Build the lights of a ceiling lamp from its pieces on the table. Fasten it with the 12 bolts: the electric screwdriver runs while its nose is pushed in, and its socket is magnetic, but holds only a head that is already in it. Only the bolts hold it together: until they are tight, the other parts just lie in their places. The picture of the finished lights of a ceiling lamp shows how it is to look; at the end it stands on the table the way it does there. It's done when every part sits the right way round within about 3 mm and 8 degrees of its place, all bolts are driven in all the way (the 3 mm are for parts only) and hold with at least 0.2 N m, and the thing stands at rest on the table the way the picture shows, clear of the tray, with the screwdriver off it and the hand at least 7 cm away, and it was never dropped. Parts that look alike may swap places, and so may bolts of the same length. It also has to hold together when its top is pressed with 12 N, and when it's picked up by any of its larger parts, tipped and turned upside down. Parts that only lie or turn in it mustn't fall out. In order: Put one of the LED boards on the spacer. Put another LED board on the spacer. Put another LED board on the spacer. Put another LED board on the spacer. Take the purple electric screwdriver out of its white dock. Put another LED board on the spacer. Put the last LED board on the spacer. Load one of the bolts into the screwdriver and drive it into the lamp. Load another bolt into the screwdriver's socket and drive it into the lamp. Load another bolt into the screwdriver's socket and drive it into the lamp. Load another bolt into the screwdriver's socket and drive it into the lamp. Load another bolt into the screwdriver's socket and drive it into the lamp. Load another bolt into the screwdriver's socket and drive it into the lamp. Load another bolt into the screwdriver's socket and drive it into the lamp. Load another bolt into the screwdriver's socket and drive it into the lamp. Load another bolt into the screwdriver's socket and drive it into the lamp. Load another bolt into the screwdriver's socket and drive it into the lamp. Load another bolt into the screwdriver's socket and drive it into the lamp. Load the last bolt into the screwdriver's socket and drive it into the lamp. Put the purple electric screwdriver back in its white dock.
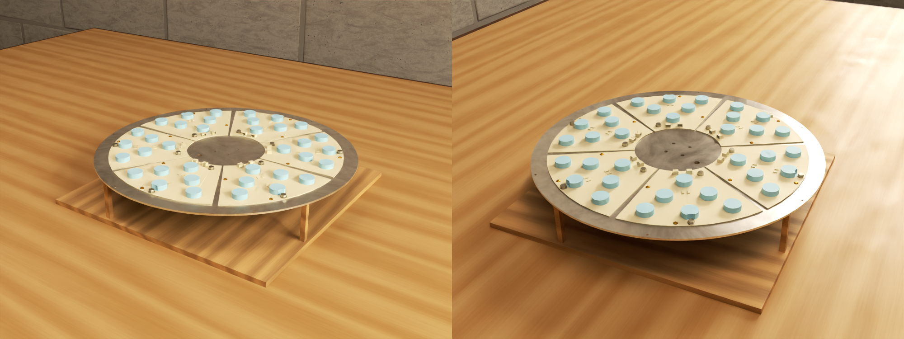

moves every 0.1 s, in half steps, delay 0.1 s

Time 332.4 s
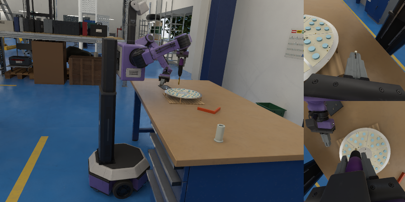C517 R561560723500597523600501493035e549509627 L527608732473548417405500531002e491517796

R356494543e474464538
R350496544
R357500540
R381508535
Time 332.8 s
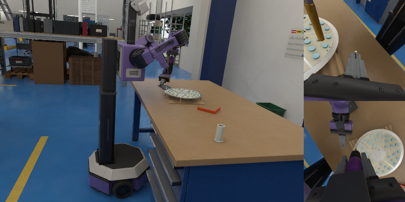C517 R538559731501597523600501493035e544502634 L527608732473548417405500531002e491517796

R410520525e484486539
R445522516
R472520507
R490512503
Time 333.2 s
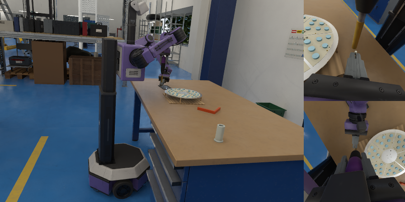C517 R527561734501597523600501493035e542500639 L527608732473548417405500531002e491517796

R496506500 L499498498
hold
R498500501
hold
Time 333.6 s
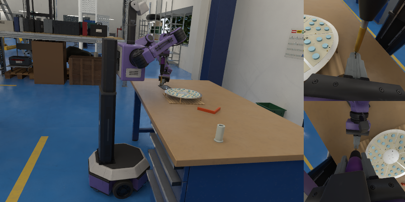C517 R526563734500597523600501494035e542500639 L527608732473548417405500531002e491517796

L500500500
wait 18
R500500500
hold
R501502502
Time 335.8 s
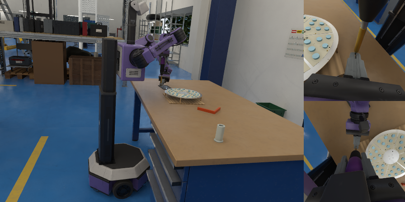C517 R526563735500597523600501494035e542500640 L527608732473548417405500531002e491517796

R501502502
R500502500
R500502500500508500500
R501500502500524500500
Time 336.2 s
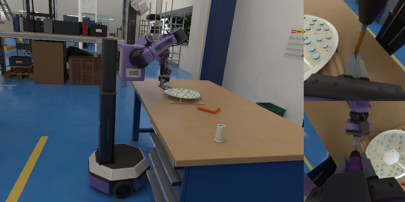C517 R526564735500597523600501494035e542501640 L527608732473548417405500531002e491517796

R501500502500540500500
R500500500500550500500e473468509
R498500496500554500500
R501500493502556499500
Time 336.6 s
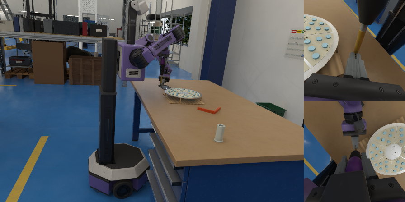C517 R527564735506597522596501471035e538496641 L527608732473548417405500531002e491517796

R503500492501556502500
R506498495501556502500e467470510
R507498496500556500500
R507496501500556500500
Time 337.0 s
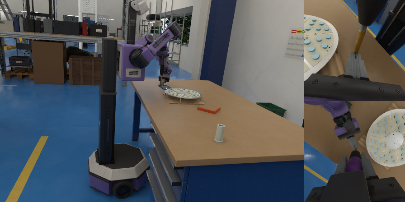C517 R528564734511597520583502445035e533491642 L527608732473548417405500531002e491517796

R504498503500556500500
R501498502500556500500e461474524
R499498498500556500500
R500496496502556499500
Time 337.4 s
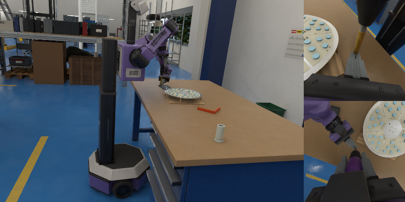C517 R528564735516597516567501426035e529488645 L527608732473548417405500531002e491517796

R502498495502556499500
R502496495502556499500
R502496495500556500500e462484522
R500496496500556500500
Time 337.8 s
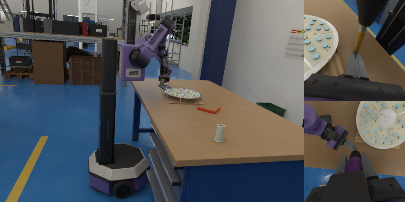C517 R529564734520597511542501409035e522484648 L527608732473548417405500531001e491517796

R501498497500546500500
R501498497502524499500
R500498500502504499500
R499498498502494499500
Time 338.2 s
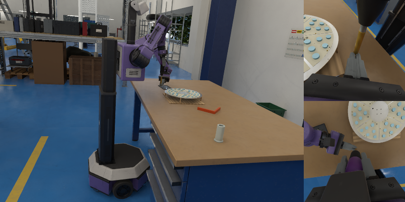C517 R529564733522597506522501402035e517482651 L527608732473548417405500531002e491517796

hold
hold
R500498500500498500500
hold
hold
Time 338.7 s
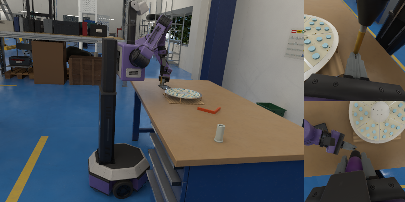C517 R529564733522597507525501403035e518482650 L527608732473548417405500531002e491517796

hold
hold
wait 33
L499500498500498500515
L499500498500498500509
